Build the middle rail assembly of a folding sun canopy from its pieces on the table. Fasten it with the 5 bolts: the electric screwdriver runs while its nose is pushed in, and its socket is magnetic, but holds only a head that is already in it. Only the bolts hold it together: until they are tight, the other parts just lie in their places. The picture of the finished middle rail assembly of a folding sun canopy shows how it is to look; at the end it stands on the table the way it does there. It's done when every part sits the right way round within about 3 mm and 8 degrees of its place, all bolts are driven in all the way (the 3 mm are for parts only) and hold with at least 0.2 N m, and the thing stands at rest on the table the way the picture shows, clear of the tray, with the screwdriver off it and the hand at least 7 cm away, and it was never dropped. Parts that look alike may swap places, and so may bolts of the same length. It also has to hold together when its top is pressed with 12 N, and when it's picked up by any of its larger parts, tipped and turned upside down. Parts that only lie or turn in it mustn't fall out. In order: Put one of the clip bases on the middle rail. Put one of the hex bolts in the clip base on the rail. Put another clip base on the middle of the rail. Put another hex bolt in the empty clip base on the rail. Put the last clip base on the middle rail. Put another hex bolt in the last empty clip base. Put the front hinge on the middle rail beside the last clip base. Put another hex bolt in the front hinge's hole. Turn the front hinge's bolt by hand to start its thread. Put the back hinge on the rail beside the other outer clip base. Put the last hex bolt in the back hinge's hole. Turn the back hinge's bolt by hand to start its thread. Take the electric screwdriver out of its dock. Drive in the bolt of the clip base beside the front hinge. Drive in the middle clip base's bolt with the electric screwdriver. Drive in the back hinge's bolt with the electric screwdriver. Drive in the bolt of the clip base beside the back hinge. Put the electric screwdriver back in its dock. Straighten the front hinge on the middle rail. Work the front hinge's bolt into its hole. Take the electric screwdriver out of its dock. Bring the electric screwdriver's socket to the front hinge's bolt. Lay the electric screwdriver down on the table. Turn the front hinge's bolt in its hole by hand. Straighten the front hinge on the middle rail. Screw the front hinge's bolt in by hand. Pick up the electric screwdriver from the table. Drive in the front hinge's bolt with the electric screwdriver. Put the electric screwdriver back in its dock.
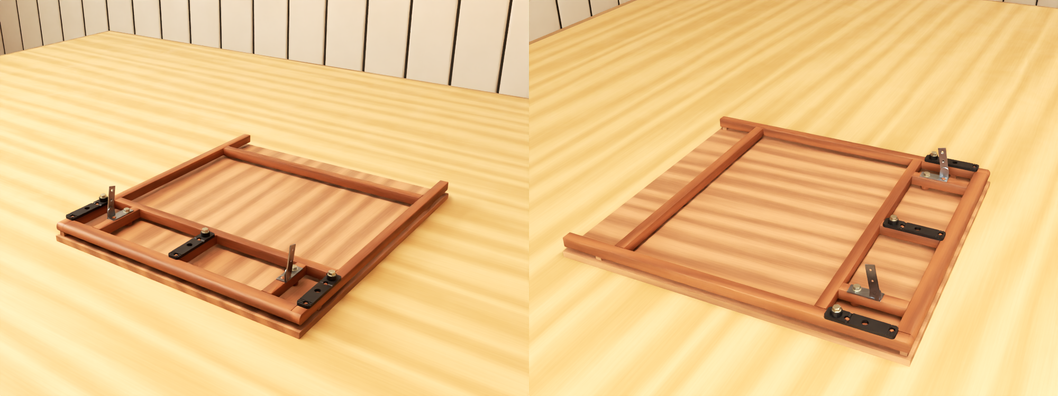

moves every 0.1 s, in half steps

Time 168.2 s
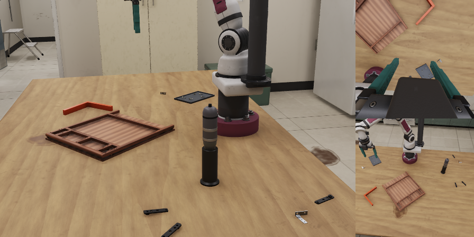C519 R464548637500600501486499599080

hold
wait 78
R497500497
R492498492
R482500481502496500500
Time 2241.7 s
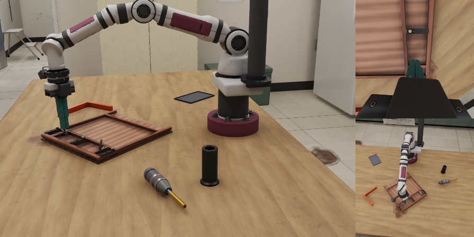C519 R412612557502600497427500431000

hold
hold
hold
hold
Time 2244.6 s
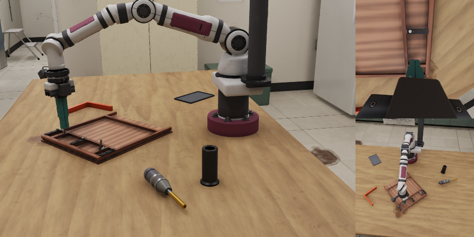C519 R412611557502600498427500431000

hold
hold
hold
hold
hold
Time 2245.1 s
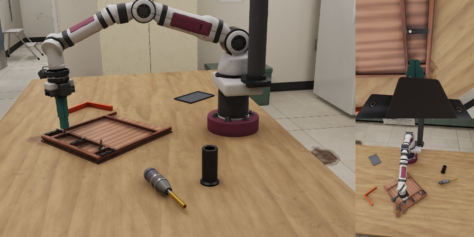C519 R412611557502600498427500431000

hold
hold
hold
hold
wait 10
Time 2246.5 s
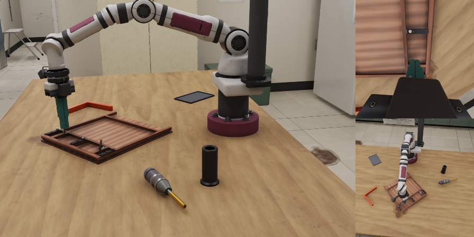C519 R412611557502600498427500431000

hold
hold
hold
hold
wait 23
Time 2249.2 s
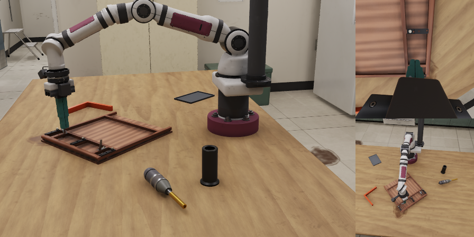C519 R412611557502600498427500431000

hold
hold
hold
hold
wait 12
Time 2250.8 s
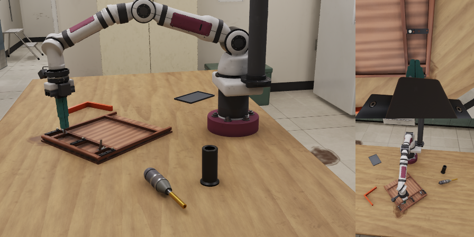C519 R412611557502600498427500431000

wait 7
R500500500498502498500
R498498500498506498500
R498498500498512498500
R496498501497516497500
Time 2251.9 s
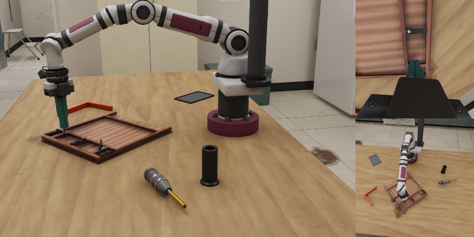C519 R411611557503600497425500434000

R496498499495520497500
R494498499495524497500
R494498499495524497500
R494496499493524496500
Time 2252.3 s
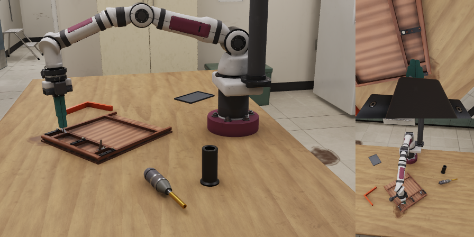C519 R410611557505600492415500447000

R494498501493524496500
R496498501494526499500
R494498501494524499500
R494496501492524498500
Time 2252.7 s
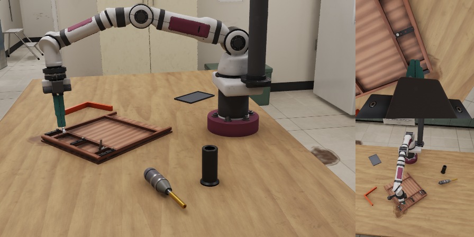C519 R409610557505599487407499463000

R496498501492524498500
R496498501492524498500
R496500501492524498500
R496500501492524498500
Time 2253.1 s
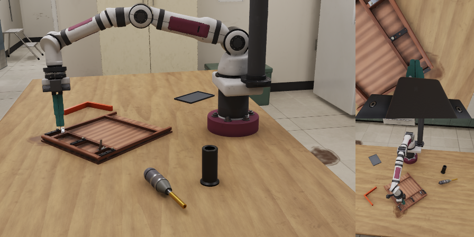C519 R409610557503598480402499480000

R496498501494524499500
R496498501494524499500
R496498501494524501500
R495498503494524501500
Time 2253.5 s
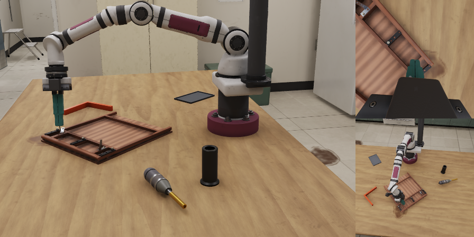C519 R408610557500597475400499498000

R495498503492524500500
R495498503492524500500
R495498503494524501500
R497500503494522501500
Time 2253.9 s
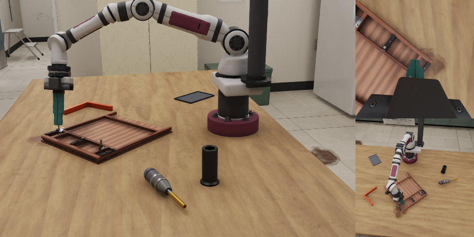C519 R407609558495596471401499515000

R497500503493522503500
R497498503493522503500
R497498503493524503500
R497498503493524503500
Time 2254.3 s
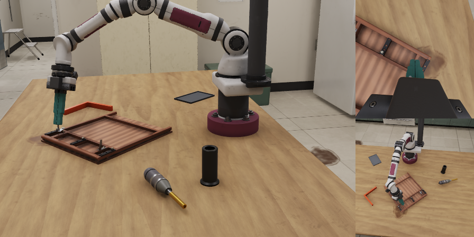C519 R406609558488594468405498531000

R497500503493522503500
R497498503493522503500
R499498504495522503500
R499498504495522503500
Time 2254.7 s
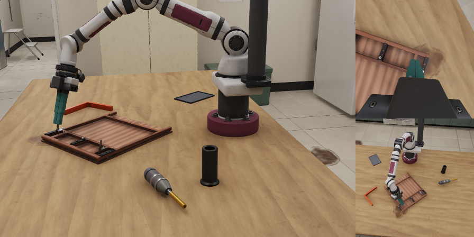C519 R406609559480592466411498546000

R499500504495522503500
R499500504493522503500
R499498504495520503500
R499498504495518503500
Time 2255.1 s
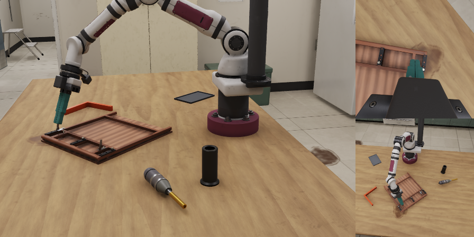C519 R406609560473590466420498560000

R500500502498512502500
R500500500498508502500
hold
hold
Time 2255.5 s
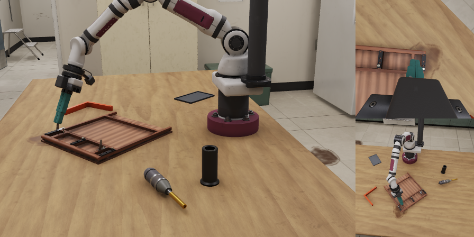C519 R405609560469589466424498565000

R500500500
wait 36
R498502500
R498504500500500498500
R498504500
